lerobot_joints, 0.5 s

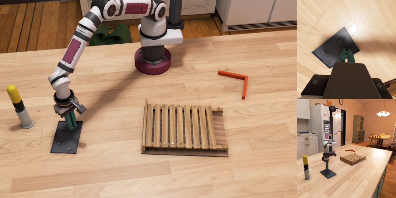R joints 46 57 73 -16 58 78, 347 -360 25, 0 0 -100, -65 76 0, 6. Camera 1131 -171 995, -67 9 -74, 13 99 0
{"j1.pos": 46.0, "j2.pos": 57.4, "j3.pos": 73.1, "j4.pos": -15.6, "j5.pos": 58.1, "j6.pos": 78.1, "grip.pos": 8}

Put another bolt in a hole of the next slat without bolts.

{"j1.pos": 46.0, "j2.pos": 58.6, "j3.pos": 72.8, "j4.pos": -15.2, "j5.pos": 56.9, "j6.pos": 79.9, "grip.pos": 14}
